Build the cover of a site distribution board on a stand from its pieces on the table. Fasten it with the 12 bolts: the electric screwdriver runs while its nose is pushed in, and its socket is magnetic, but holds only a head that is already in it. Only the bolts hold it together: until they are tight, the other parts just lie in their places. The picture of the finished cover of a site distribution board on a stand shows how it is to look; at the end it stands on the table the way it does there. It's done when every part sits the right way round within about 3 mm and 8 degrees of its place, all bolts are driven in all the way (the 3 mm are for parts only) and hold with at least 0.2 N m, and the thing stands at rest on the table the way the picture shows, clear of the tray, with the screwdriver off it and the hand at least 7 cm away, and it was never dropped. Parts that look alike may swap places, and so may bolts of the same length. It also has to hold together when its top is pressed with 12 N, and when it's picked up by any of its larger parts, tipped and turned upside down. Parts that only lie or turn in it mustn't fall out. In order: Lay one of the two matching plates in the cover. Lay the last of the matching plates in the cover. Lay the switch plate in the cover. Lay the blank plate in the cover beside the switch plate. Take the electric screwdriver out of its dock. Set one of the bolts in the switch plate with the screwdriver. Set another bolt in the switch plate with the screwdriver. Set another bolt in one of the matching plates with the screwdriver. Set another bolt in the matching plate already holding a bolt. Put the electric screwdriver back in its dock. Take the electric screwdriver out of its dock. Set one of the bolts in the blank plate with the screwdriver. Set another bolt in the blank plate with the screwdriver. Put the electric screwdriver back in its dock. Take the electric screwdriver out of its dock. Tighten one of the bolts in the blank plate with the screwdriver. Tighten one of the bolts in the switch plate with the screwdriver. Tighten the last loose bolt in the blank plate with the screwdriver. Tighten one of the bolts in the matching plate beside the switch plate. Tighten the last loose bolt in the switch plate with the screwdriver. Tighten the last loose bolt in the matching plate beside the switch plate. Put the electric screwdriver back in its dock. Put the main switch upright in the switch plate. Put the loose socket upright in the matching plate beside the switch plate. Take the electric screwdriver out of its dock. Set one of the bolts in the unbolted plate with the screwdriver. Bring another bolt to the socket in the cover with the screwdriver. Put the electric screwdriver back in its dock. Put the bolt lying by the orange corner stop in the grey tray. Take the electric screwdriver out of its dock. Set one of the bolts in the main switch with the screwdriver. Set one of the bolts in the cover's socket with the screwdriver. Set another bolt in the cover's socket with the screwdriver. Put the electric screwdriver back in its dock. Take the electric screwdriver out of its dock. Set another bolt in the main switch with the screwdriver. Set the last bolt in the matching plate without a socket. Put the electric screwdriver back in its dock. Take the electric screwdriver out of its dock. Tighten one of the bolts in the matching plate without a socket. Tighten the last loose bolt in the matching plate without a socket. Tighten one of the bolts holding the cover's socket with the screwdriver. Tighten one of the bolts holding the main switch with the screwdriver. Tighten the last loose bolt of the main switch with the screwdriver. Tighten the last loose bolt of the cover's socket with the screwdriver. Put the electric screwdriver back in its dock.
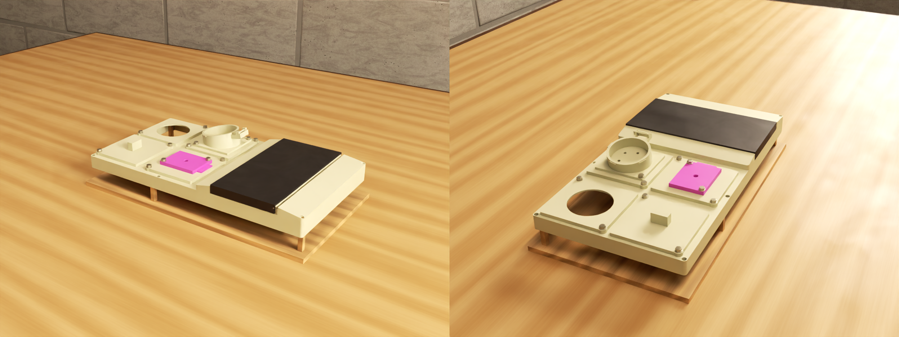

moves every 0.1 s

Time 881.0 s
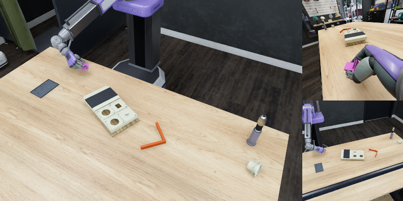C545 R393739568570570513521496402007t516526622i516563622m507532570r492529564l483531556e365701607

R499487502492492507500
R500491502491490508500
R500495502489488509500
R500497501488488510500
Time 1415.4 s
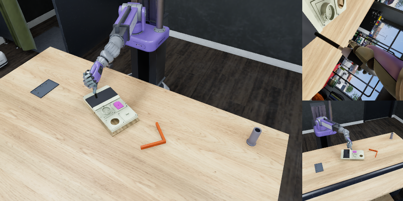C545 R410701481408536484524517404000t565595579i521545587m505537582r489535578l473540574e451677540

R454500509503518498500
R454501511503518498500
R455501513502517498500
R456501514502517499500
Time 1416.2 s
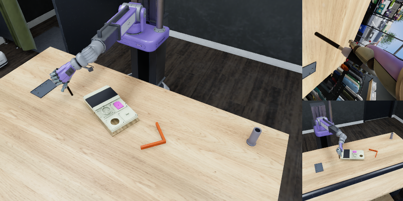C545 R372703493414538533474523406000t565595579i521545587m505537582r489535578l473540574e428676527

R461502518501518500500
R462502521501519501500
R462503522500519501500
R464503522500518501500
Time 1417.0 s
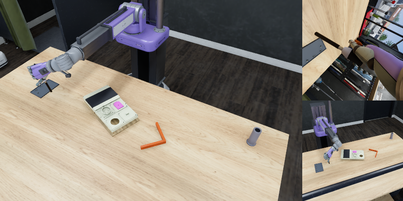C545 R343706512441533574429521433000t565595579i521545587m505537582r489535578l473540574e401681517

R469507523500517504500
R471507523500517504500
R473507522500516504500
R473508522500515504500
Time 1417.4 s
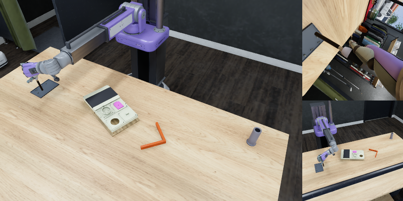C545 R331709521459530586413517453000t565595579i521545587m505537582r489535578l473540574e387686515

R474510521499513504500
R476512518499510503500
R480513514500507502500
R484512509500504501500
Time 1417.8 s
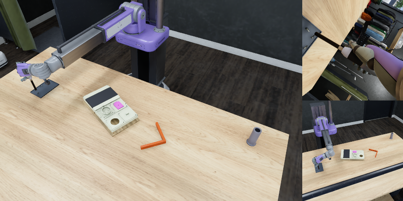C545 R321715529472528592406512467000t565595579i521545587m505537582r489535578l473540574e375693515

R489509506
R495505503
R499502501
R500500501499500500500
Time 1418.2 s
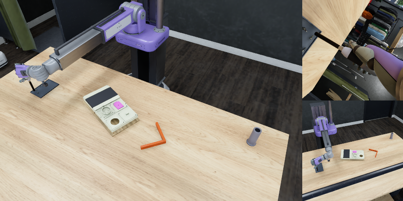C545 R318718530473528592406512468000t565595579i521545587m505537582r489535578l473540574e372696515

hold
hold
hold
R500498500499500500500
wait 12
R501499501
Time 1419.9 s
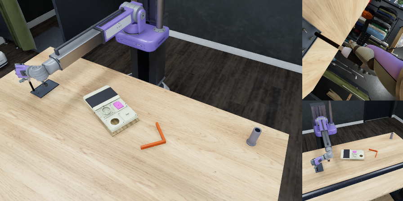C545 R318718530473529592406511469000t565595579i521545587m505537582r489535578l473540574e371696515

R501499504
R501500506
R502501510
R503501512
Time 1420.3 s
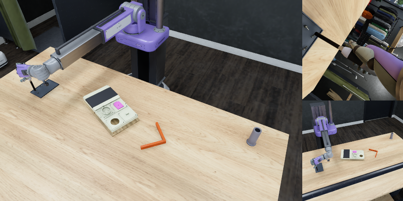C545 R319719533473529592406511468000t565595579i521545587m505537582r489535578l473540574e372696518

R503501511
R502501508
R501501505
R500501503
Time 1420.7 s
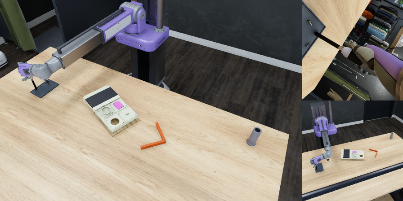C545 R319720536473529592406511468000t565595579i521545587m505537582r489535578l473540574e373697521

R500501501
hold
R500499500
hold
R500499501
hold
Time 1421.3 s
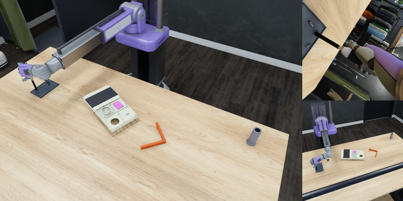C545 R319720536473529592406511469000t565595579i521545587m505537582r489535578l473540574e373698521

hold
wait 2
R502499500500497500500
R505500499500491500500
R507500498499486500500
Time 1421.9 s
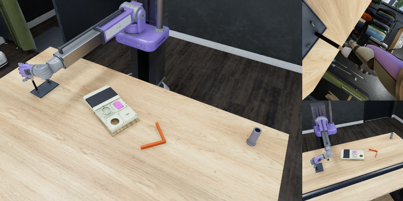C545 R320720535468529590408511463000t565596579i521545587m505537582r489535578l473540574e375698523

R508500497499484500500
R508499497500484500500
R509499497500484500500
R509499497500485500500
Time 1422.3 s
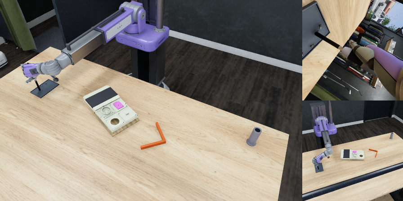C545 R322720533448529580419511443000t565596579i521545587m505537582r489535578l473540574e384698531

R509499497500485500500
R507499494500485500500
R503500490500484500500
R500500487500484500500
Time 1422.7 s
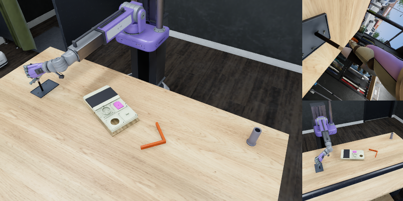C545 R325720529431529566433511426000t565596579i521545587m505537582r489535578l473540574e390698539

R499500487499485500500
R500500486499485500500
R500500485499484500500
R500500485500484500500
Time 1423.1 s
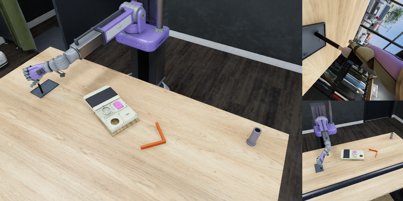C545 R324720522418529549452511413000t565595579i521545587m505537582r489535578l473540574e391698543

R500500486500485500500
R500501488499488500500
R500501491
R500500494m500499495
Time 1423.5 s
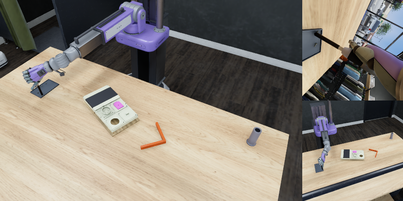C545 R324721516411530535467511406000t565595579i521545587m505537582r489535578l473540574e391698546

R501500495
R501500496
R500500497
R500499497i500498495
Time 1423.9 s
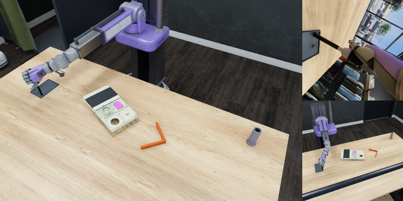C545 R324720515411529535467511406000t566595579i521545587m505537582r489535578l473540574e391698544

R501498499
R501498500499500500500
R501497500
R500496500
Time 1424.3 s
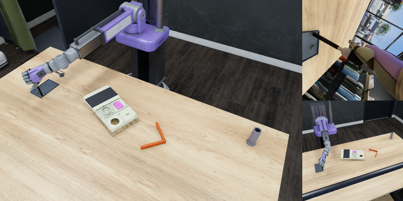C545 R324720514411529535467511406000t565595579i521544587m505537582r489535578l473540574e391698544

R500494500
R499494502499501499500
R499496505498503498500
R498498509495506497500
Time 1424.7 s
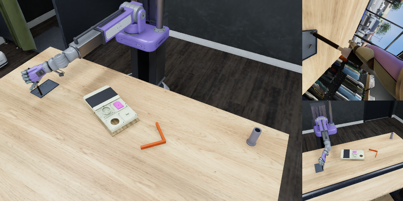C545 R324719514412530536465510407000t565595579i521544587m505537582r489535578l473540574e391696544

R497499514492509495500
R496500517491511494500
R496502518490513493500
R497503518489513493500
